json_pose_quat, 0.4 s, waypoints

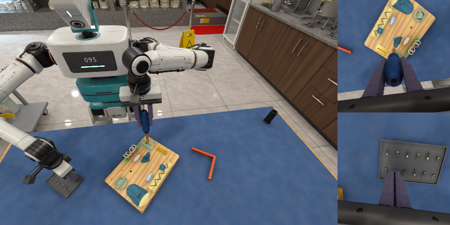R 481 -151 26, 0 1 -100, -63 -78 -1, 2. L 417 212 302, 0 0 -100, 1 -100 0, 33. Base. Camera 801 238 768, -67 12 -73, 15 99 2
{"right": {"position": [0.481, -0.151, 0.026], "rotation": [0.007, -0.943, 0.333, 0.001], "gripper": 0.002}, "left": {"position": [0.417, 0.212, 0.302], "rotation": [0.000, 1.000, 0.003, 0.001], "gripper": 0.033}, "base": [0.000, 0.000, 0.000]}

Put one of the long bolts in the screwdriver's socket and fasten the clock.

{"right": {"position": [0.460, -0.111, 0.041], "rotation": [0.145, -0.980, 0.137, -0.004], "gripper": 0.000}, "left": {"position": [0.386, 0.143, 0.293], "rotation": [-0.001, 1.000, 0.003, 0.001], "gripper": 0.023}}
